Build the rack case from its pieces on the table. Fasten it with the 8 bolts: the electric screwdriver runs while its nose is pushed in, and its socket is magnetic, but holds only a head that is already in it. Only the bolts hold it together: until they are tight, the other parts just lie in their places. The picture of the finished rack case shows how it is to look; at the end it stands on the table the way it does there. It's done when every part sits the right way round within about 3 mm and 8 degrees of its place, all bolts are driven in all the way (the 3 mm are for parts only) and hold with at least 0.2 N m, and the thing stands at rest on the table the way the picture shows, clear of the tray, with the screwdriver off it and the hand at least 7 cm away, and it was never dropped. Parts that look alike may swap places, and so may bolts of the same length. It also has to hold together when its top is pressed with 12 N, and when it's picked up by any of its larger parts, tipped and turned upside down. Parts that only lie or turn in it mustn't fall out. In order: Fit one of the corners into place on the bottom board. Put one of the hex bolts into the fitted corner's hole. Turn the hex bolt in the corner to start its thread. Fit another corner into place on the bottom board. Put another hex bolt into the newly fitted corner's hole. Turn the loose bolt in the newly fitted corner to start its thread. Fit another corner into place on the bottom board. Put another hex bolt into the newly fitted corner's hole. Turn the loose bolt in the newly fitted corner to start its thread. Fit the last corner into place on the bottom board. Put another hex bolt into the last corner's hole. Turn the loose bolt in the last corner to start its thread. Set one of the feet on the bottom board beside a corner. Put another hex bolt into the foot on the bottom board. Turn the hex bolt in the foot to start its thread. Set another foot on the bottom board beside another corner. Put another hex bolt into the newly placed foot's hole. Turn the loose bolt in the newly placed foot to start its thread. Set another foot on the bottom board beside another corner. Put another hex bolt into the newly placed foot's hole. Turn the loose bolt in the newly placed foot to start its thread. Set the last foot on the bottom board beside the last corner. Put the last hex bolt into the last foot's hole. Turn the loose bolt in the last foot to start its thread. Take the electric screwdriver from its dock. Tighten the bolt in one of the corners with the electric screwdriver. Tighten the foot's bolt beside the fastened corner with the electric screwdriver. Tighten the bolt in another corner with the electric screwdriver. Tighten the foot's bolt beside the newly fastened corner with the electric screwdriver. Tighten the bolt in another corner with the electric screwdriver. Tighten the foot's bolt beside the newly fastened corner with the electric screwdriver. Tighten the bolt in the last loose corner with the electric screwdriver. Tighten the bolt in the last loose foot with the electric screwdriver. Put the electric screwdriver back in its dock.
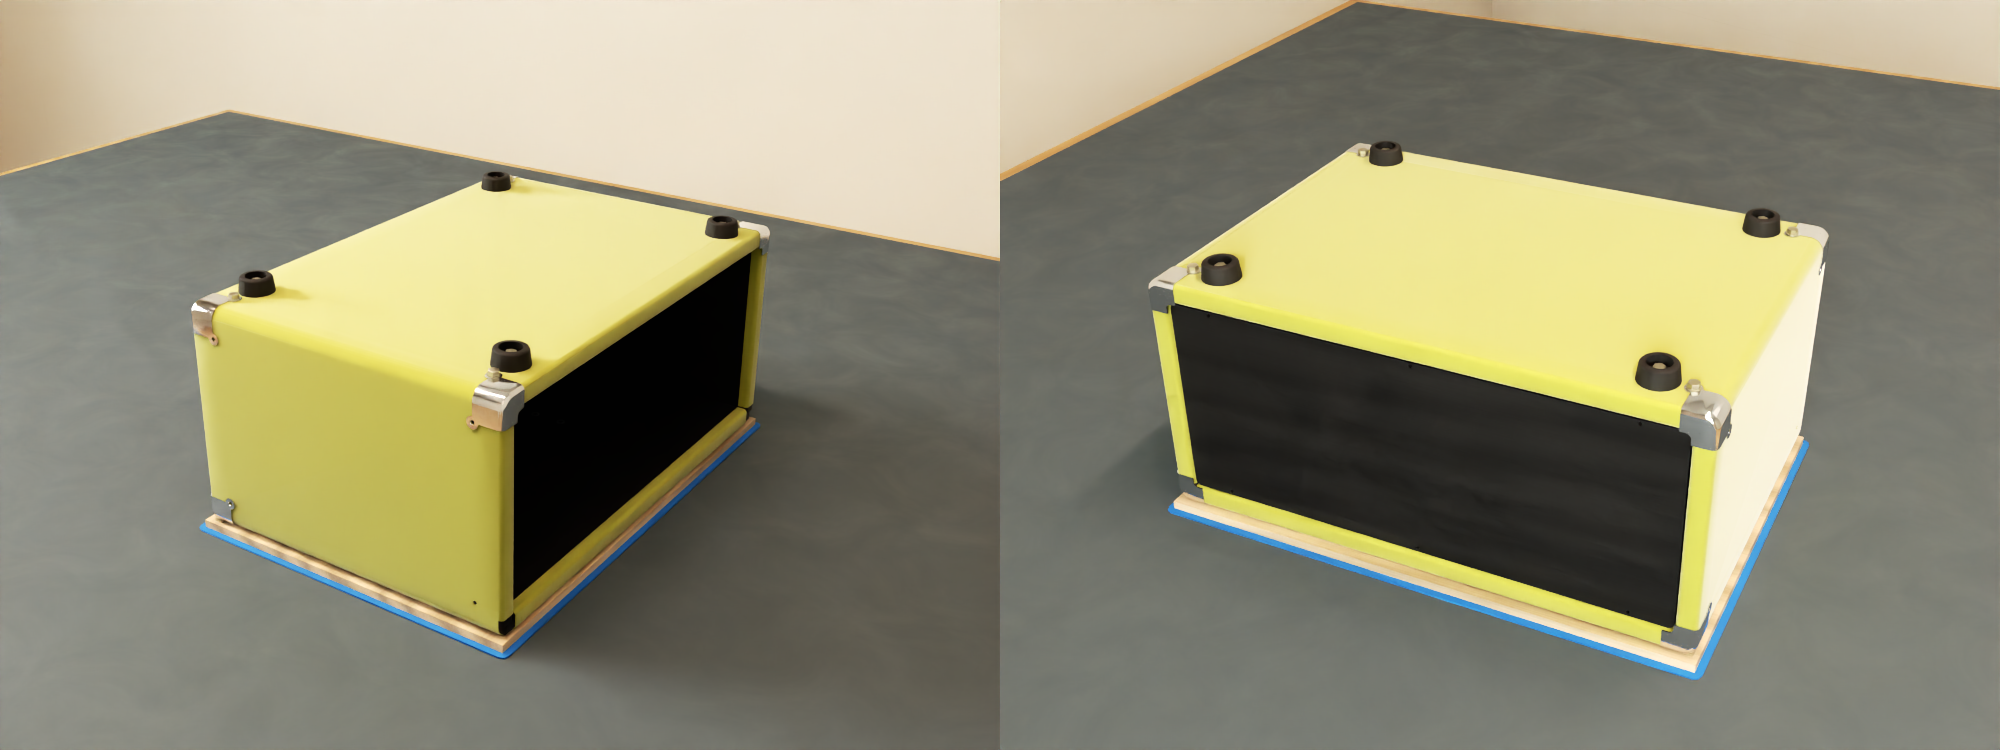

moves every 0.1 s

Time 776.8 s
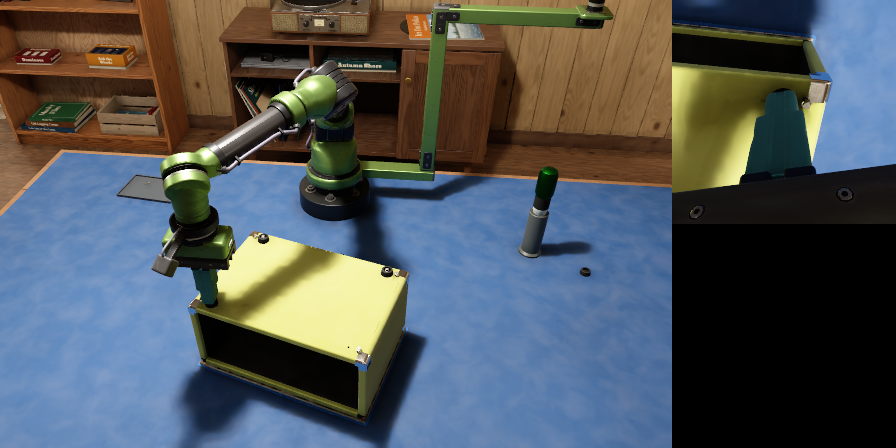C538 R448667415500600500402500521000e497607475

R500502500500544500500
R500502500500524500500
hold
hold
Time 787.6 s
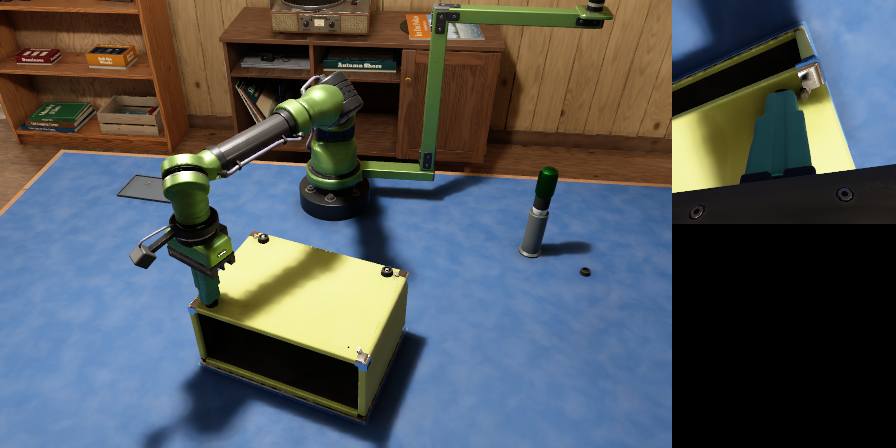C538 R449668415500600500418500558000e499610473

hold
hold
hold
hold
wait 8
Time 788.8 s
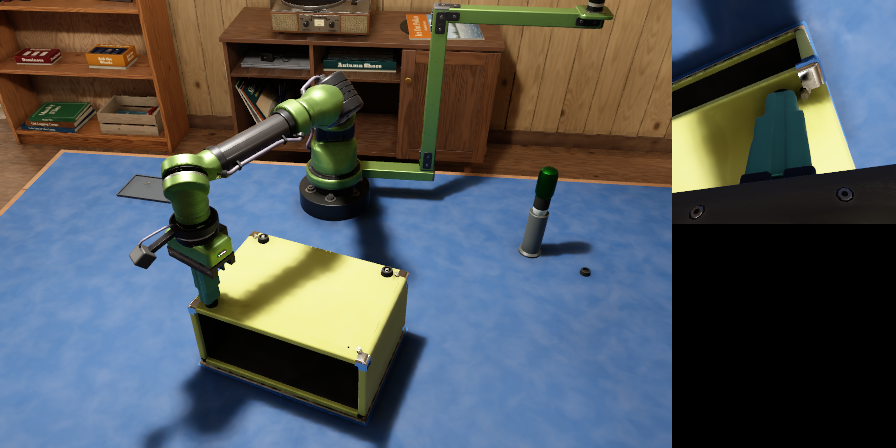C538 R449668415500600500418500558000e499610473

hold
hold
hold
hold
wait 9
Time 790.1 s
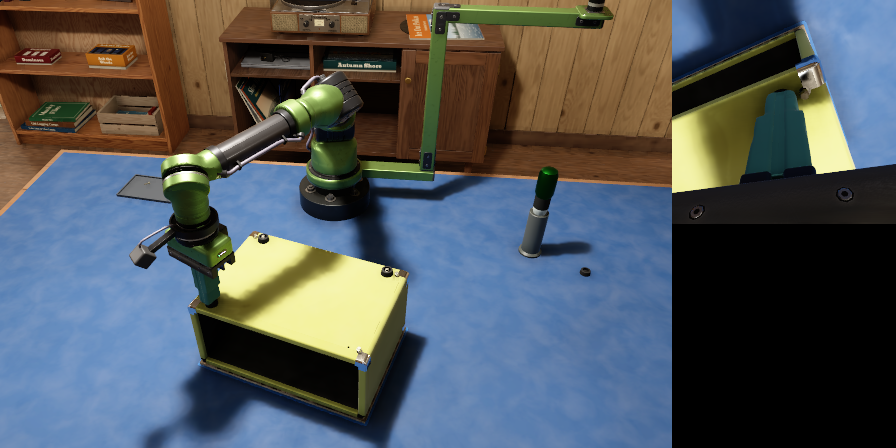C538 R449668415500600500418500558000e499610473

hold
hold
hold
hold
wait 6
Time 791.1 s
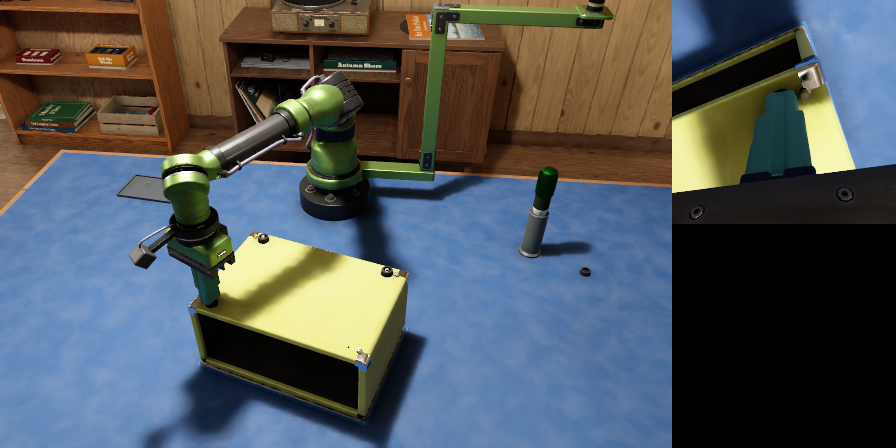C538 R449668415500600500418500558000e499610473

hold
hold
hold
hold
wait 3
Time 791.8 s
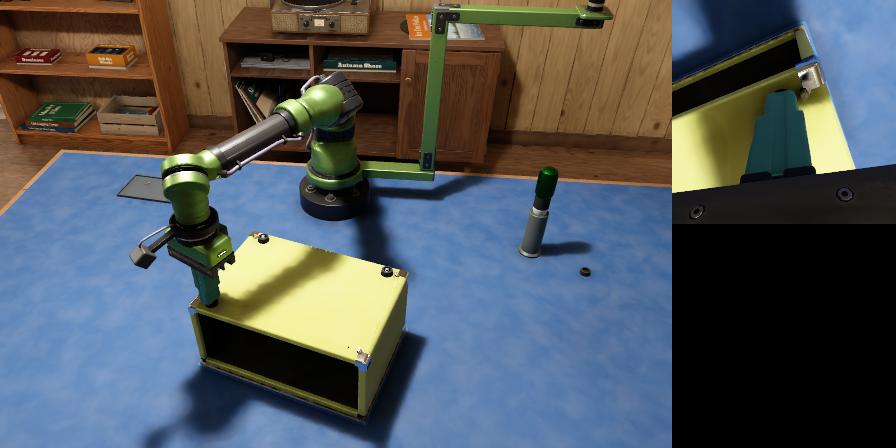C538 R449668415500600500418500558000e499610473

R500501500
R500499500
R500496500
R501492500500498500500
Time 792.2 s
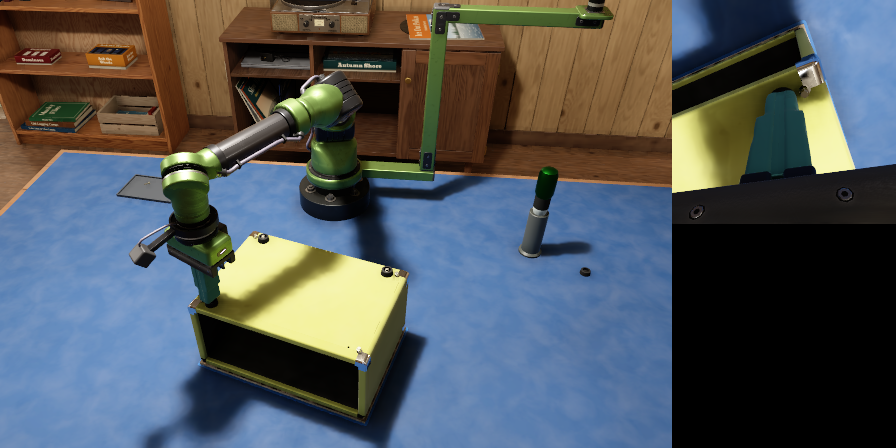C538 R449666415500600500418500557000e499609473

R505489500501495500500
R512489500504489499500
R522490501507480498500
R532492502510470497500
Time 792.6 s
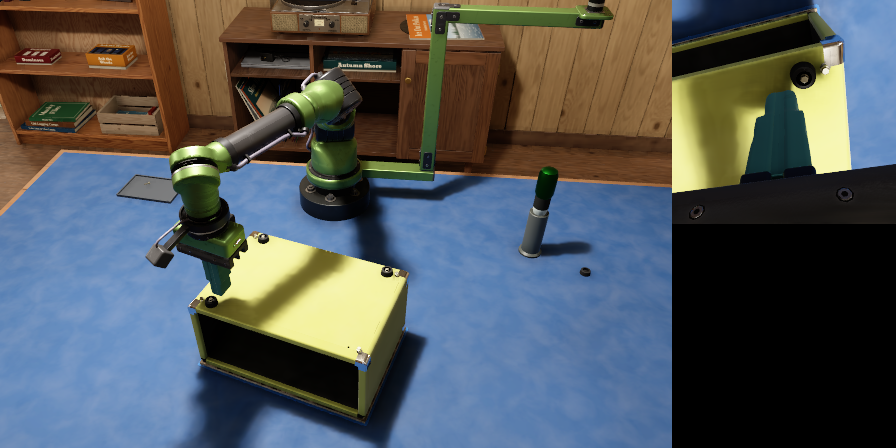C538 R456662415501600508407498537000e499608474

R540496503512462496537
R545500505513457494500
R549501507514455493500
R549500509513454492500
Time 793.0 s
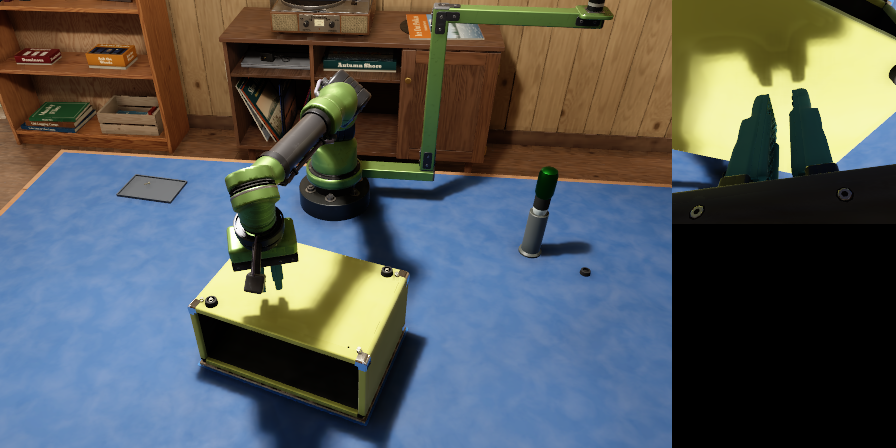C538 R476661417498596528404506473022e502609474

R549499511513454490500
R547498512512455489500
R547498512512455488500
R547499512512454487500
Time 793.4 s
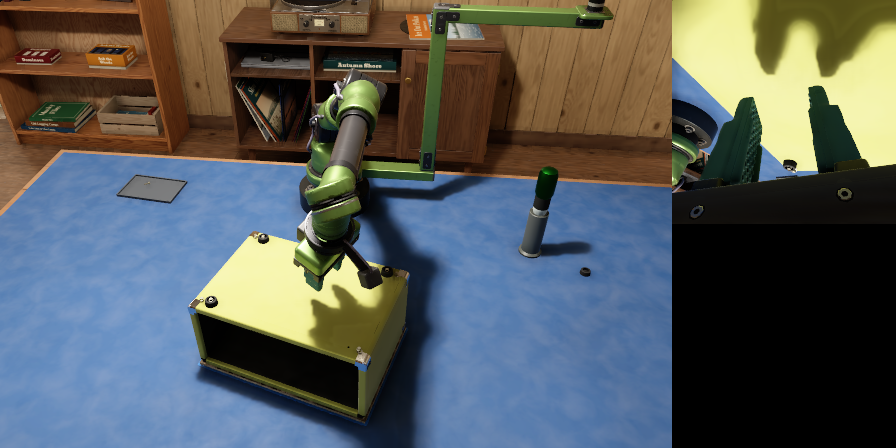C538 R497661421490591541445529422037e510609475

R548500513511454487500
R548498515511455486500
R548498516511456485500
R548500516510457485500
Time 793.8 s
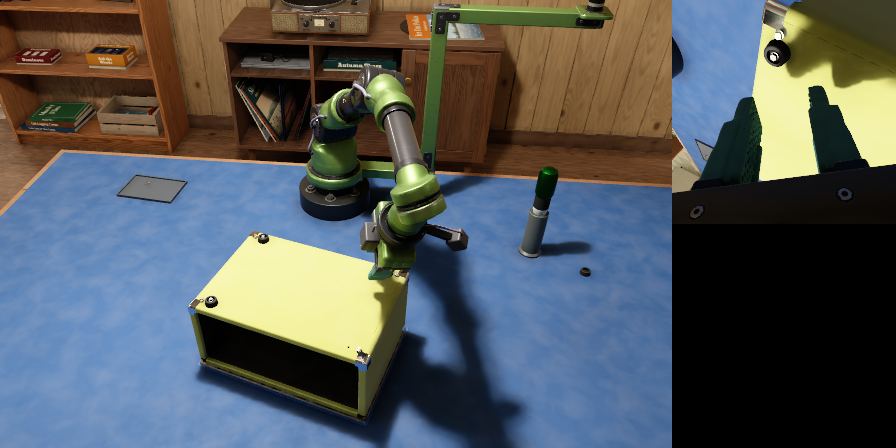C538 R518660427480587545512547413037e518608478

R548506517510458485500
R546515518509459485500
R544522518508461485500
R544526517508462485500
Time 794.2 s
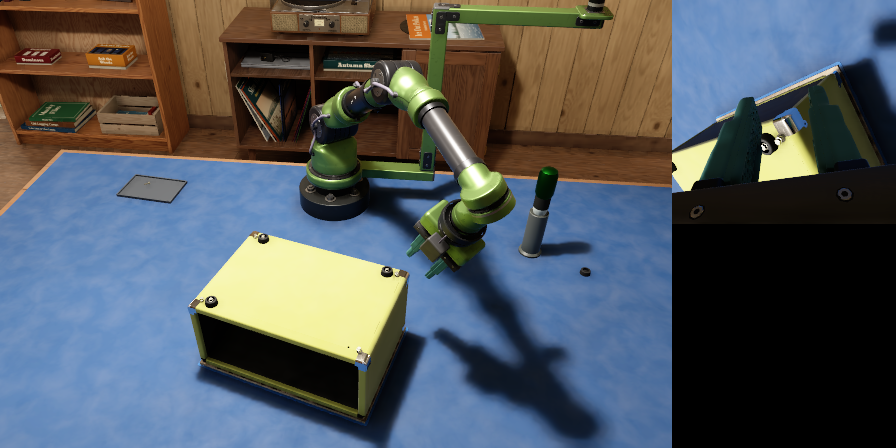C538 R538667434472587541569548445037e525606483

R544528517508463486500
R544529518507464486500
R544528518506464485500
R543526518506463484500
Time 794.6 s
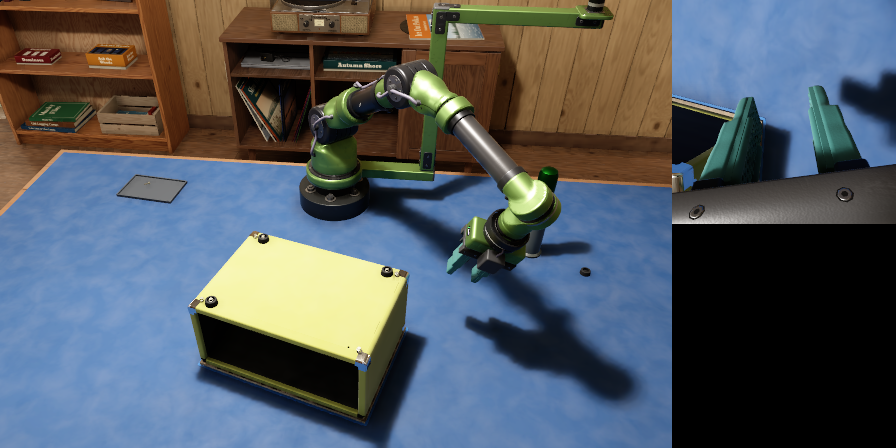C538 R557680442470589534595532497037e532608485

R544524517506463484500
R546523518505463484500
R547521519504463484500
R547519520503462484500
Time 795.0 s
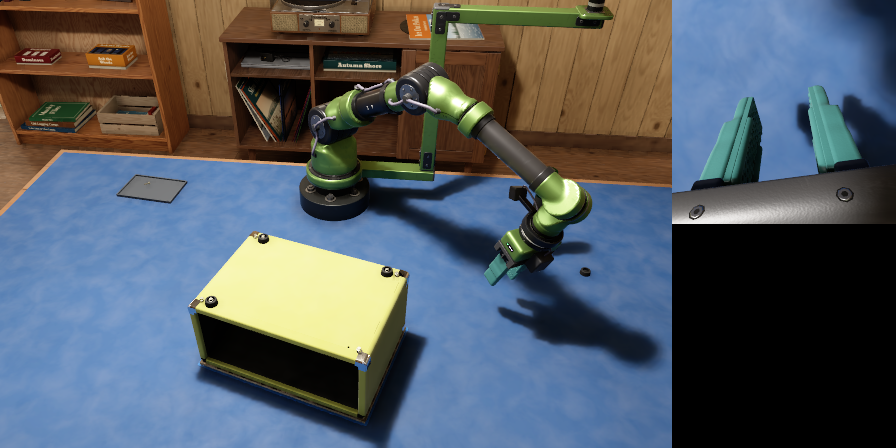C538 R578690449475594525585508552037e538611486

R547516520502461483500
R548513522502461482500
R549510523501461482500
R550507523500460481500
